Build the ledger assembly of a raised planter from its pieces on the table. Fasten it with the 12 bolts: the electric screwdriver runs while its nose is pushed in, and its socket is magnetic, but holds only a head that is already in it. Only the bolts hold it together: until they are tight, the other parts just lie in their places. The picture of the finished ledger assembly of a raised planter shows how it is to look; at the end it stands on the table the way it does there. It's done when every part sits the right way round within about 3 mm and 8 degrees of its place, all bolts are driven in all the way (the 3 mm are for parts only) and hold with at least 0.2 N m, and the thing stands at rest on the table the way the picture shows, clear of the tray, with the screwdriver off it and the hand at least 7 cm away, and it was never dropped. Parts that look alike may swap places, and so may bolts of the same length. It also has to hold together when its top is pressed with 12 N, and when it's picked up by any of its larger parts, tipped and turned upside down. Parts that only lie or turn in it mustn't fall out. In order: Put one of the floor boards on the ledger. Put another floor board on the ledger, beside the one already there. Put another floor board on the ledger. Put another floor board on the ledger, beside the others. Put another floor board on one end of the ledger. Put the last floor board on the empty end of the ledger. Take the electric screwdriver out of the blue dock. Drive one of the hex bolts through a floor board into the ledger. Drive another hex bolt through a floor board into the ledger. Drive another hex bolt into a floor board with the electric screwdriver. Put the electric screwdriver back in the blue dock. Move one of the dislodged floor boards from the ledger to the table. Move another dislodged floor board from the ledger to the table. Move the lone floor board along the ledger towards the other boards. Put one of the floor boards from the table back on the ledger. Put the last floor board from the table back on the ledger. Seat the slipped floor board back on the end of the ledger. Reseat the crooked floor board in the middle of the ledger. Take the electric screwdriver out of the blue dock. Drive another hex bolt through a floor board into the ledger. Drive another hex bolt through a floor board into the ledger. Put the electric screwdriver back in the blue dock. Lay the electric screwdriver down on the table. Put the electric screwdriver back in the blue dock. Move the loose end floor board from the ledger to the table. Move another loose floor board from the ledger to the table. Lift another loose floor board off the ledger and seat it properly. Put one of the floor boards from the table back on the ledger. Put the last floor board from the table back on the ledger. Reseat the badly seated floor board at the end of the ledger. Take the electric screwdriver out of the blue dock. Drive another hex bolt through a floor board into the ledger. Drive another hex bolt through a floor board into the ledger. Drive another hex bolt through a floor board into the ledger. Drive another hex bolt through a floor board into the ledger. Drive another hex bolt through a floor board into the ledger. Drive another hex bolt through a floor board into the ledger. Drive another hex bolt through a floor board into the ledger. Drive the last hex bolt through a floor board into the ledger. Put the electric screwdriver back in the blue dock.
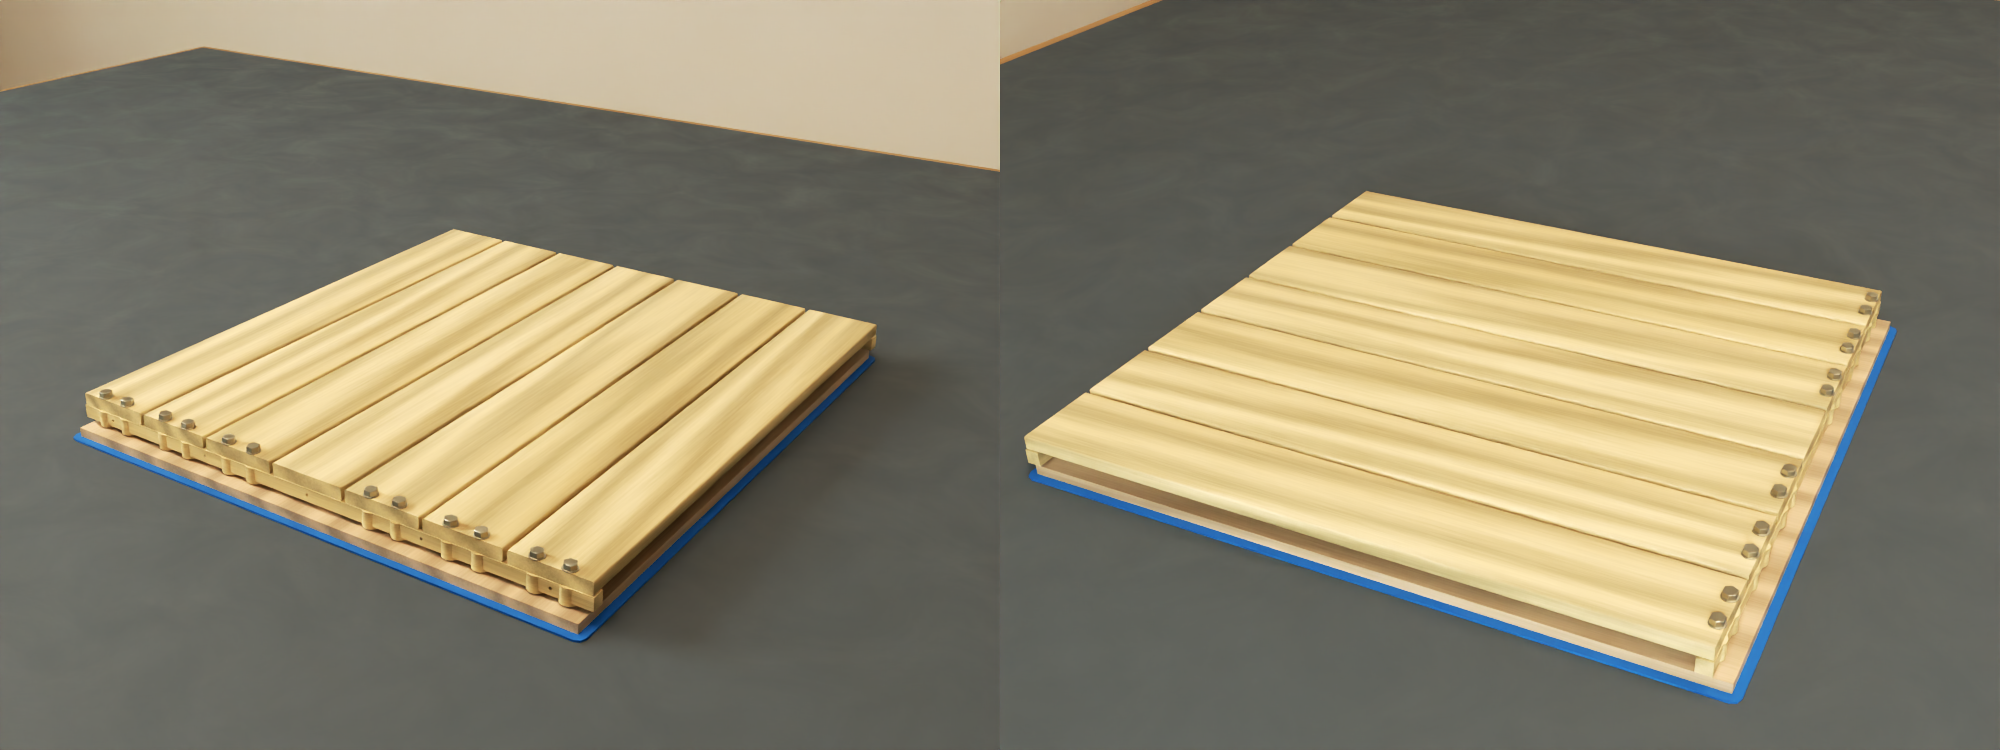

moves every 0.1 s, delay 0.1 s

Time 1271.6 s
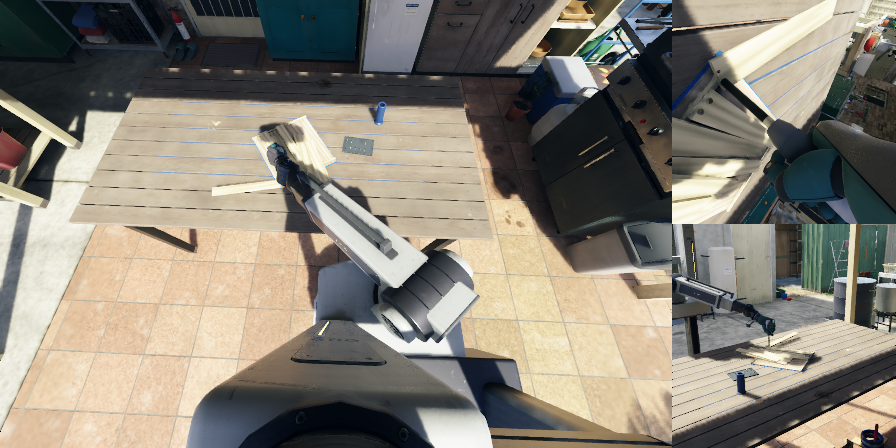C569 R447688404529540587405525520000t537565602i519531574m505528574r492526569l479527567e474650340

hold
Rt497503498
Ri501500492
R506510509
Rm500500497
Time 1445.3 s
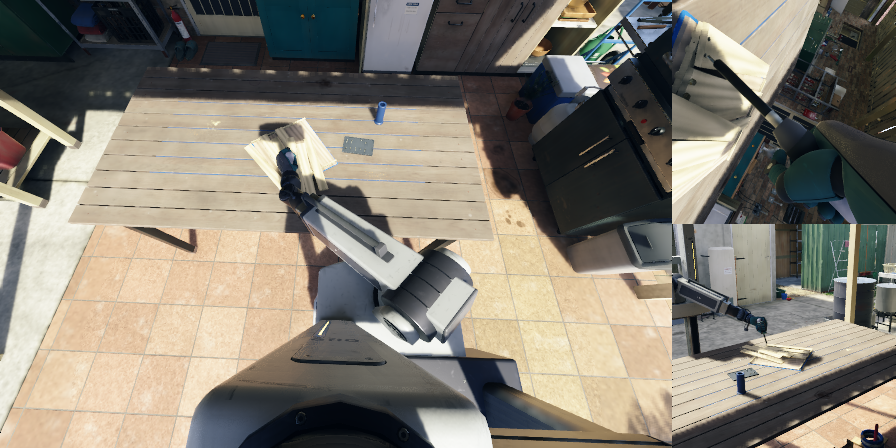C568 R460681400544527586412496547000t535565602i519532574m505528574r492526569l480527570e479655329

hold
Rl503501476
hold
hold
hold
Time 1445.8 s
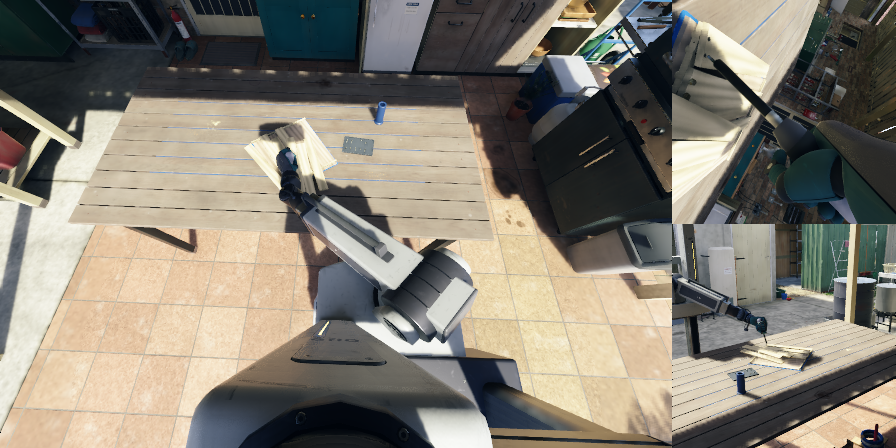C568 R460681400544527586412496547000t535565602i519532574m505528574r492526569l480527570e479655329

hold
hold
hold
hold
Rt499503499
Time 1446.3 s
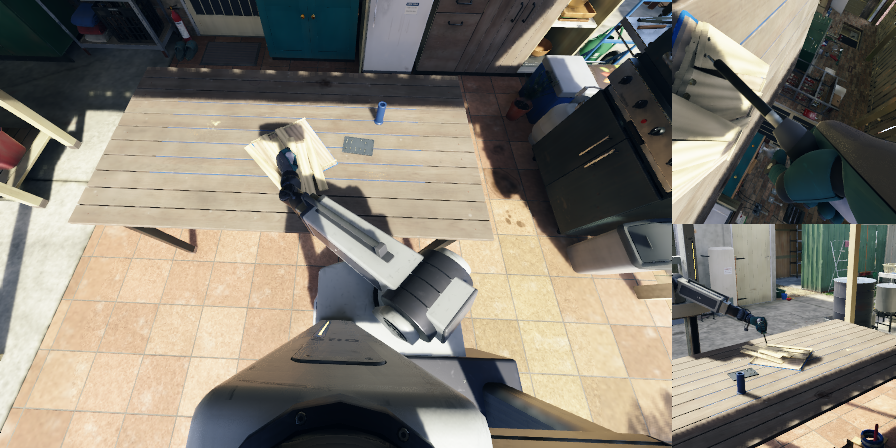C568 R460681400544527586412496547000t535565602i519532574m505528574r492526569l480527570e479655329

Rl502501477
hold
Rt499503498
hold
hold
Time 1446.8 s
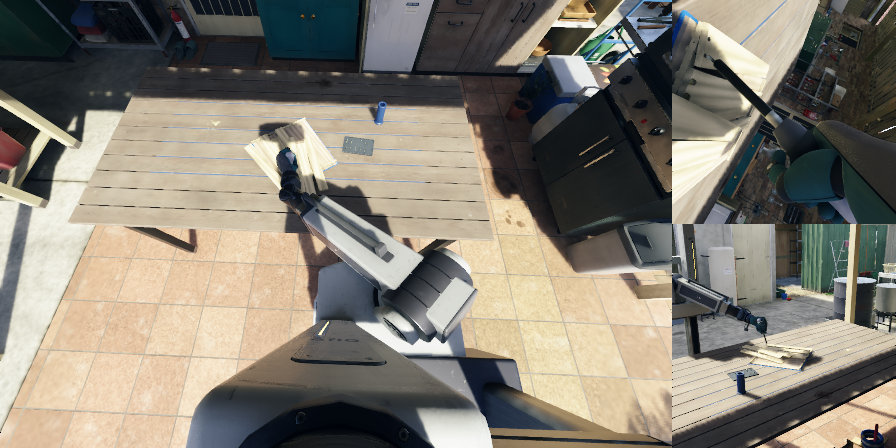C568 R460681400544527586412496547000t535565602i519532574m505528574r492526569l480527570e479655329

hold
hold
Rt499503498
hold
hold
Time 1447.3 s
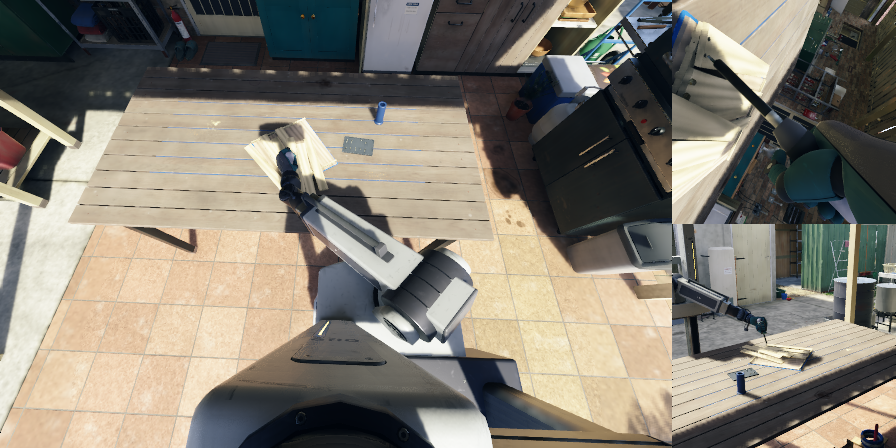C568 R460681400544527586412496547000t536565602i519532574m505528574r492526569l480527570e479655329

hold
hold
Rt499503498
hold
hold
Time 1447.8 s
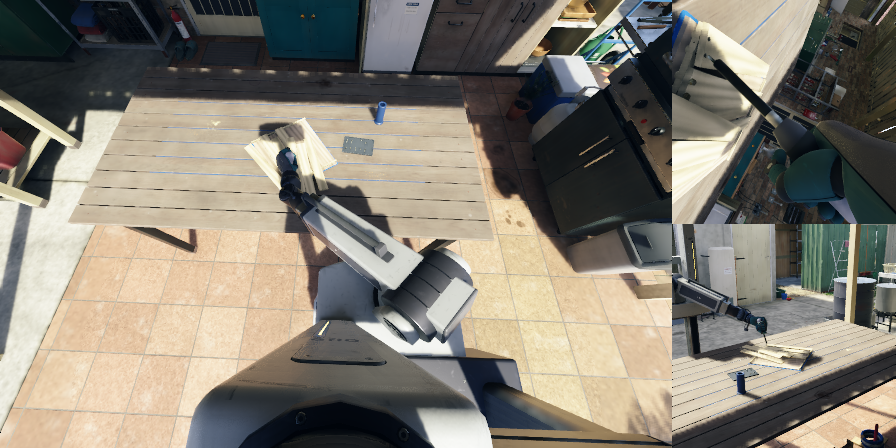C568 R460681400544527586412496547000t536565601i519532574m505528574r492526569l480527570e479655329

hold
hold
hold
hold
hold
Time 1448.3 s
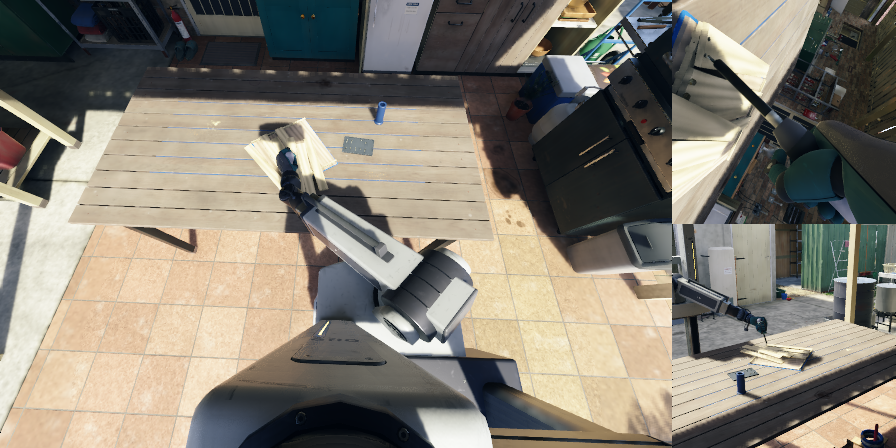C568 R460681400544527586412496547000t536565601i519532574m505528574r492526569l480527570e479655329

hold
hold
Rl503501476
hold
hold
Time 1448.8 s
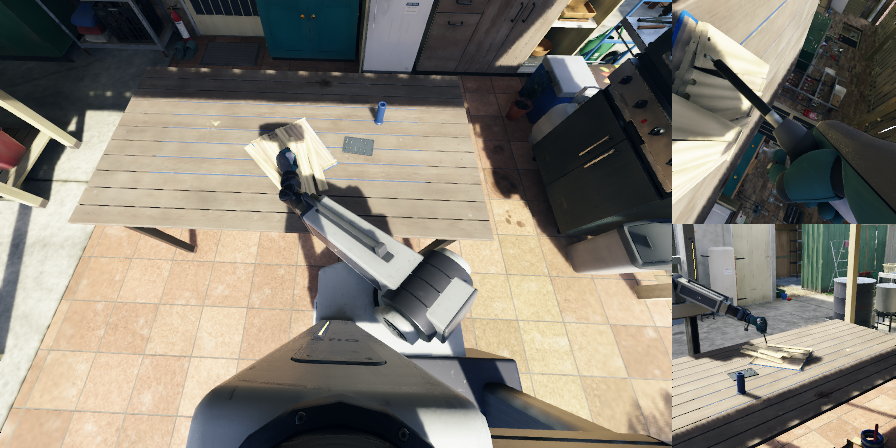C568 R460681400544527586412496547000t536565601i519532574m505528574r492526569l480527570e479655329

hold
hold
hold
hold
Rr499503483l502501477
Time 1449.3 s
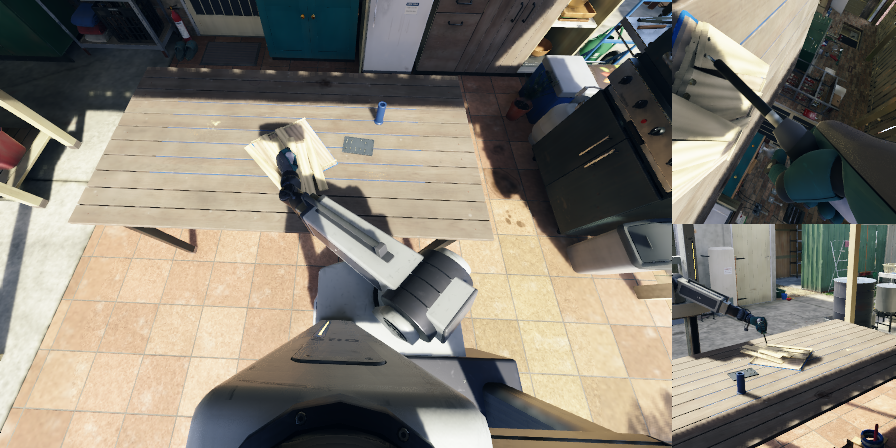C568 R460681400544527586412496547000t536565601i519532574m505528574r492526569l480527570e479655329

hold
Rt498504499
hold
hold
hold
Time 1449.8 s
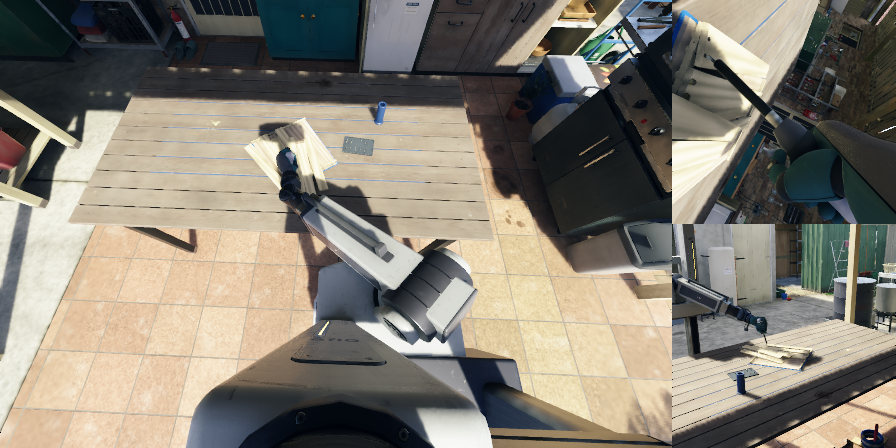C568 R460681400544527586412496547000t535565602i519532574m505528574r491526569l480527570e479655329

Rt499504497
hold
hold
hold
hold
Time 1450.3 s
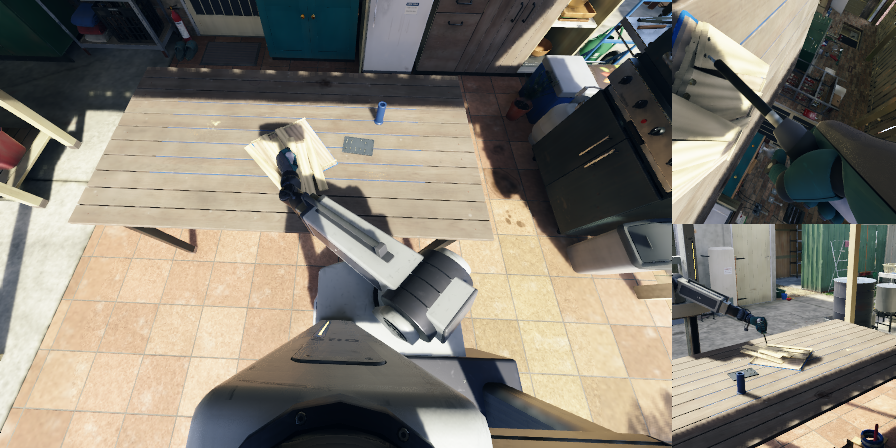C568 R460681400544527586412496547000t535566602i519532574m505528574r491526569l480527570e479655329

hold
hold
Rt498503498r500503483
hold
hold
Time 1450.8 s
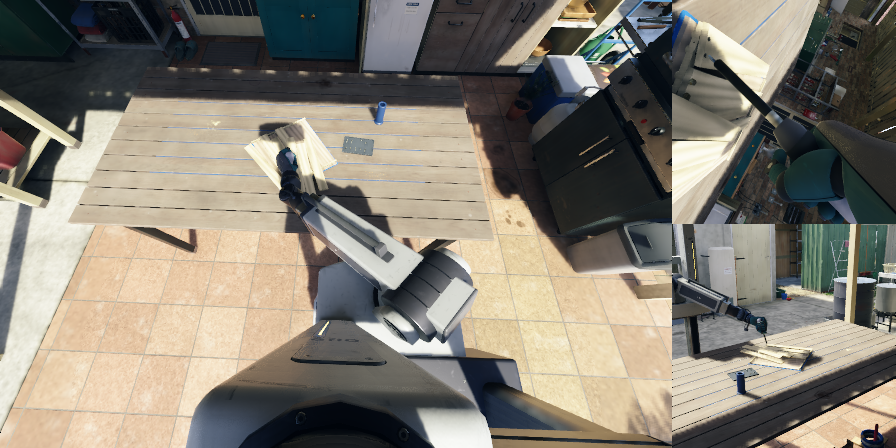C568 R460681400544527586412496547000t535566602i519532574m505528574r492526569l480527570e479655329

hold
hold
hold
Rl503501477
Rt499502499
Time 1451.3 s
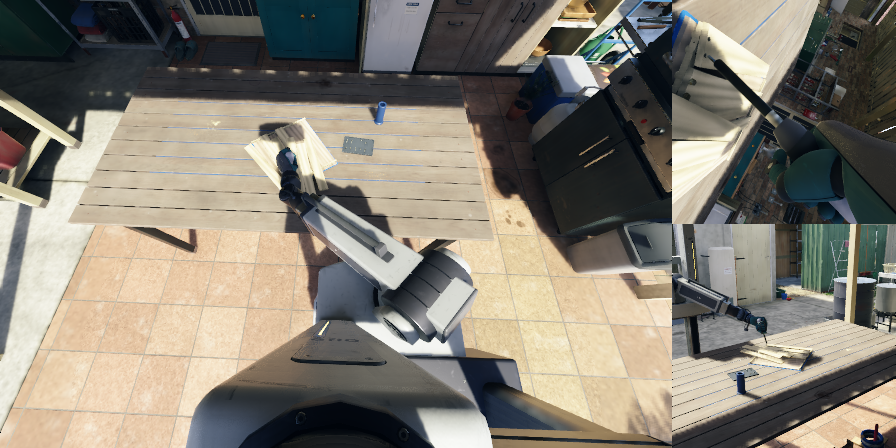C568 R460681400544527586412496547000t535566602i519532574m505528574r492526569l480527570e479655329

hold
hold
hold
hold
hold
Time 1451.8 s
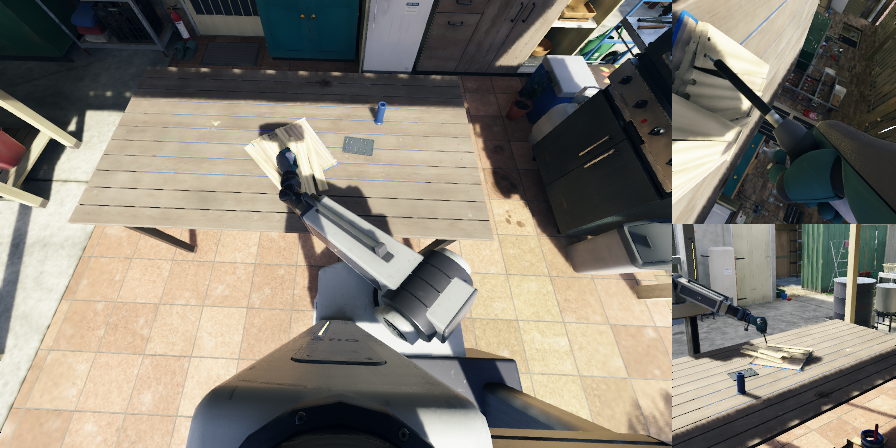C568 R460681400544527586412496547000t535565602i519532574m505528574r492526569l480527570e479655329

hold
hold
hold
hold
hold
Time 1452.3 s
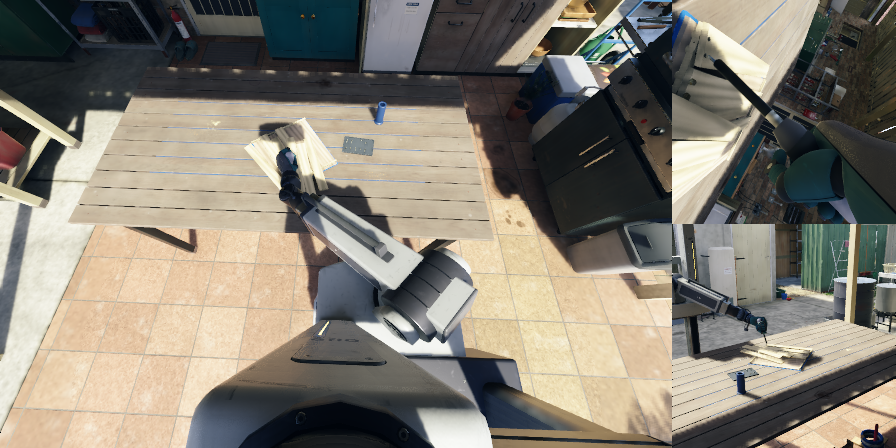C568 R460681400544527586412496547000t535565602i519532574m505528574r492526569l480527570e479655329

Rl502501477
hold
hold
hold
hold
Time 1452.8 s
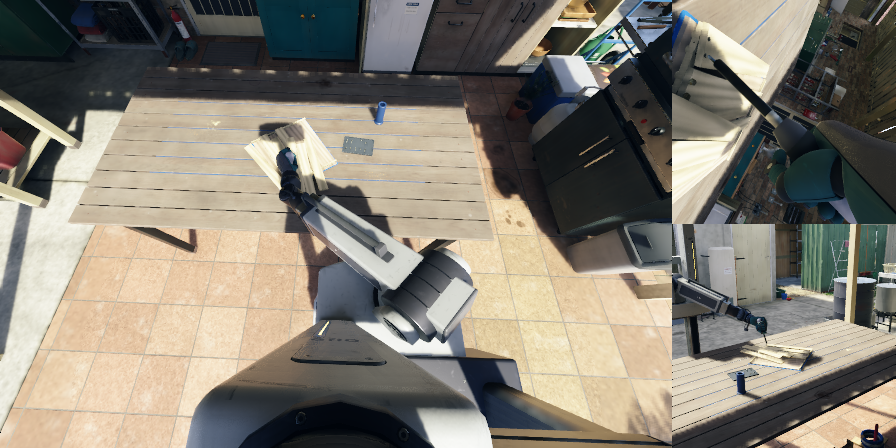C568 R460681400544527586412496547000t535565602i519532574m505528574r492526569l480527570e479655329

hold
hold
hold
Rr499503482
hold
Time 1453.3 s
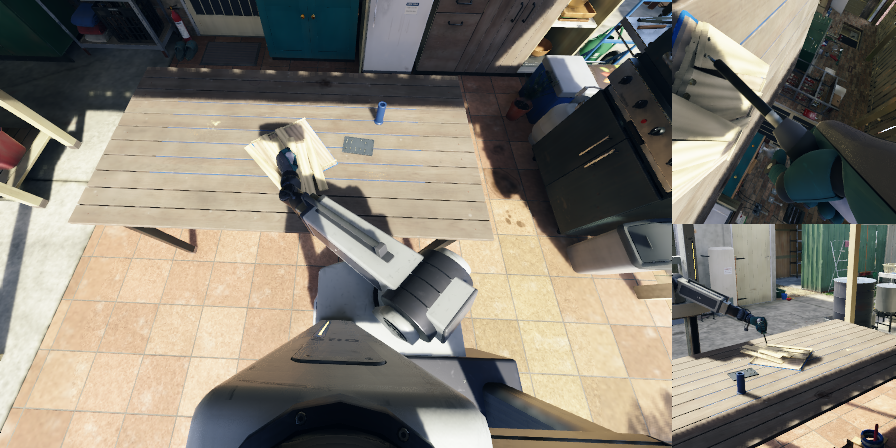C568 R460681400544527586412496547000t535565602i519532574m505528574r492526569l480527570e479655329

hold
hold
hold
hold
Rr500503482
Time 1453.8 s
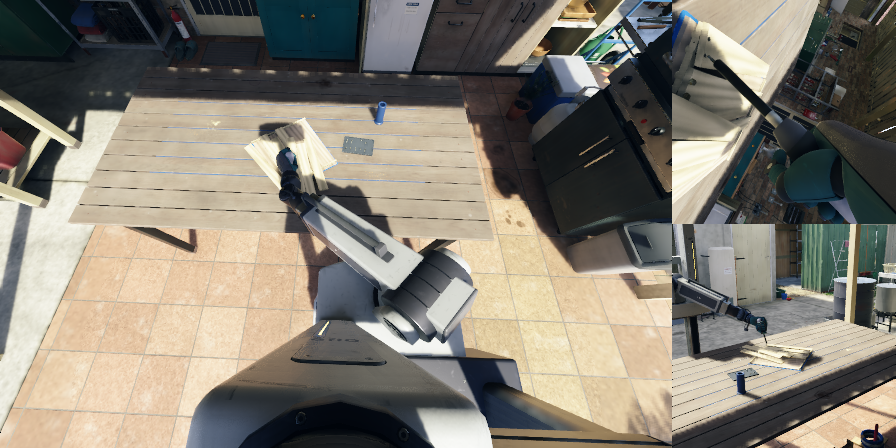C568 R460681400544527586412496547000t535565602i519532574m505528574r491526569l480527570e479655329

hold
hold
hold
Rt499503498
hold
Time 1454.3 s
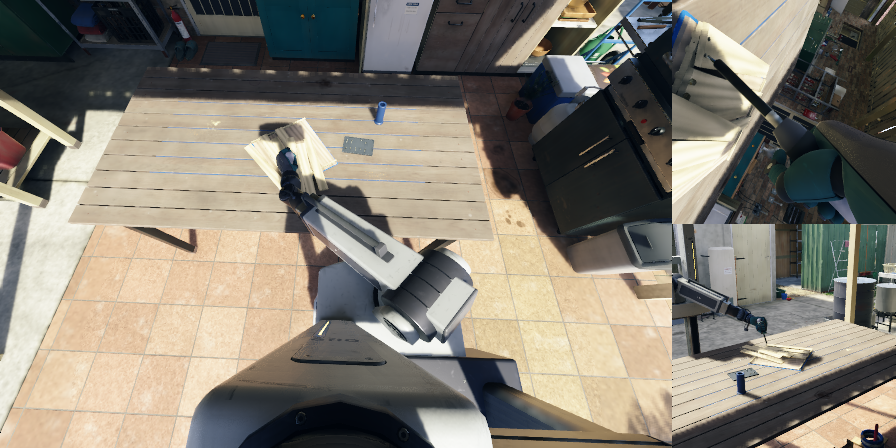C568 R460681400544527586412496547000t535565602i519532574m505528574r492526569l480527570e479655329

hold
hold
hold
Rt499503499
hold
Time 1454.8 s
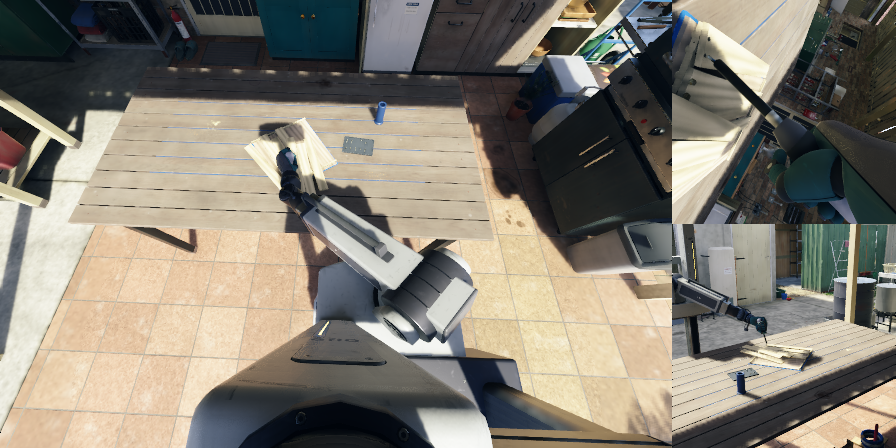C568 R460681400544527586412496547000t535565602i519532574m505528574r492526569l480527570e479655329

hold
hold
hold
Rt499503498
Rr500503483l503501477
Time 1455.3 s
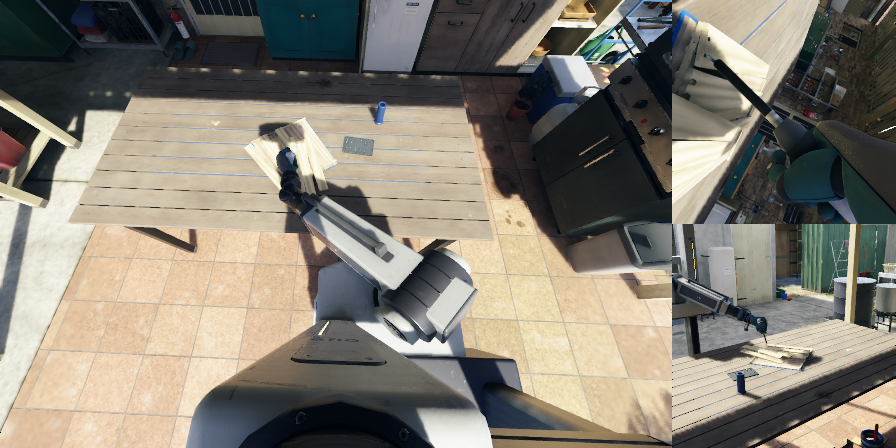C568 R460681400544527586412496547000t536565602i519532574m505528574r492526569l480527570e479655329

hold
hold
hold
hold
hold
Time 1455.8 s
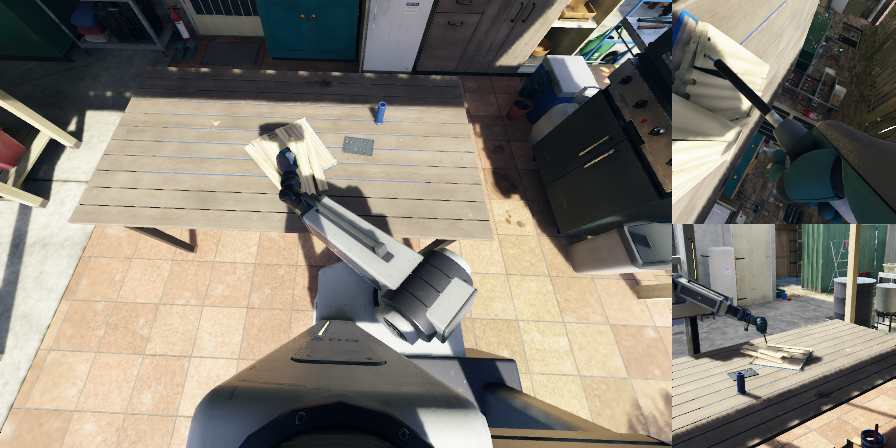C568 R460681400544527586412496547000t536565602i519532574m505528574r492526569l480527570e479655329

hold
hold
Rr499503483
hold
Rl502501477
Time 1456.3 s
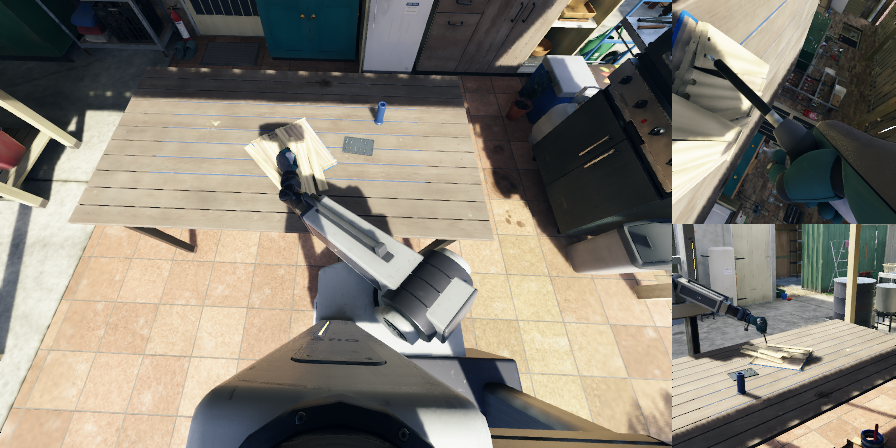C568 R460681400544527586412496547000t536565602i519532574m505528574r492526569l480527570e479655329

hold
hold
hold
R501498501
R501495501
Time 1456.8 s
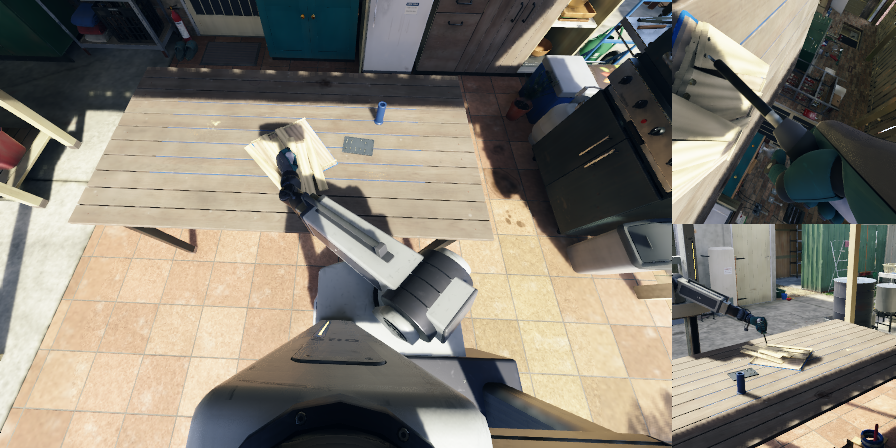C568 R460681400544527586412496547000t536565602i519532574m505528574r492526569l480527570e479654329

R500493502t498503498
R494494509500499498500
R488496518500498496500
R484498521500498495500t499503498
R483498520500498495500
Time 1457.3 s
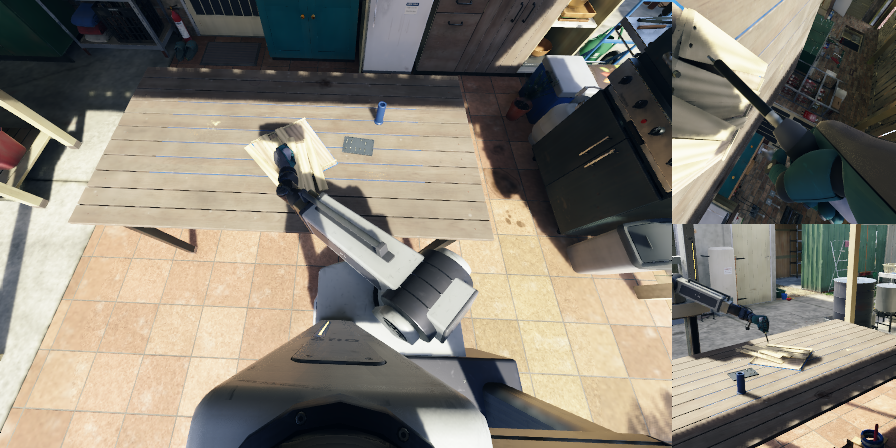C568 R456679405544524586411499546000t535565602i519532574m505528574r491526569l480527570e474653335

R483497519500497495500
R483496520500497495500
R484496520500497495500
R485496520500497495500r500503483
R484496520500497495500
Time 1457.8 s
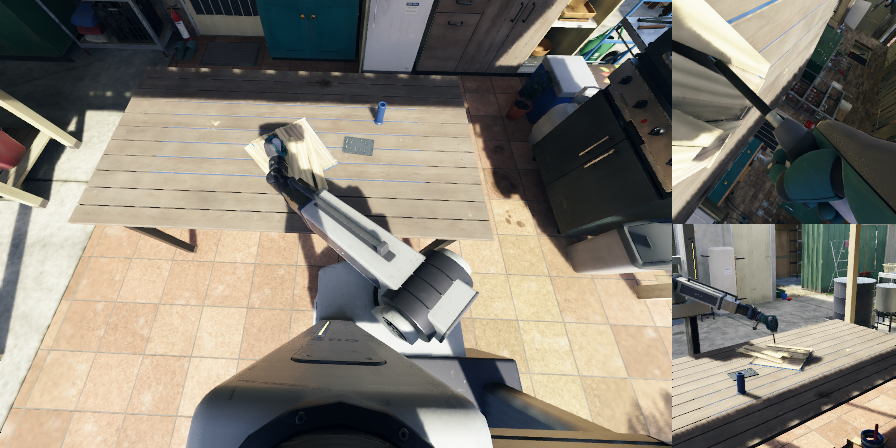C568 R446677416542519589409509542000t535566601i519532574m505528574r492526569l480527570e466652345

R483497520500497495500
R482497520500497495500
R483497519500498496500
R490498512
R497499504499499499500
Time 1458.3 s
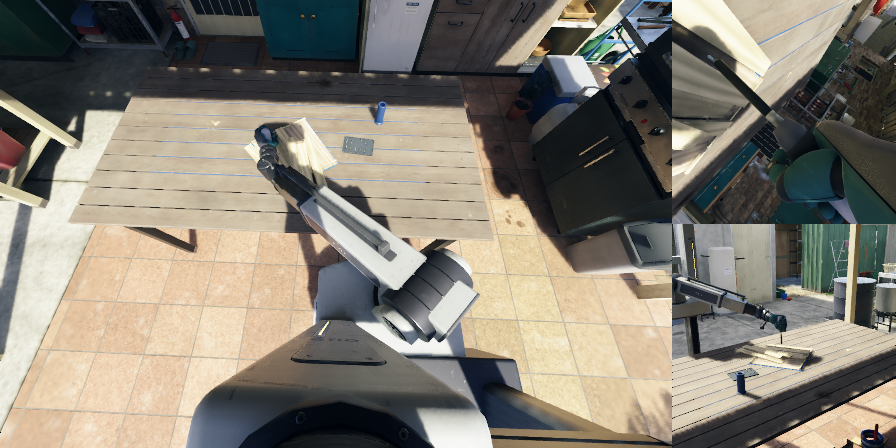C568 R437676426541514590409517538000t535566601i519532574m505528574r492526569l480527570e458652354

hold
Rt499503499
hold
hold
hold
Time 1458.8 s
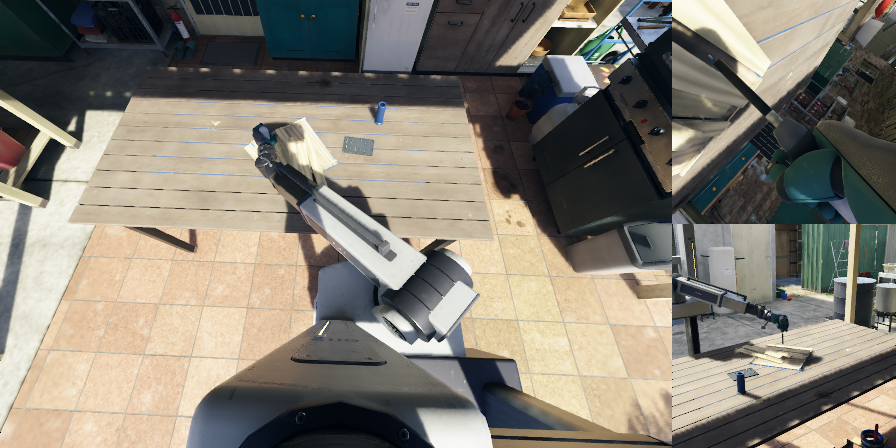C568 R436675426540514591409518538000t536565602i519532574m505528574r492526569l480527570e458652354

hold
hold
hold
Rt498503498
hold
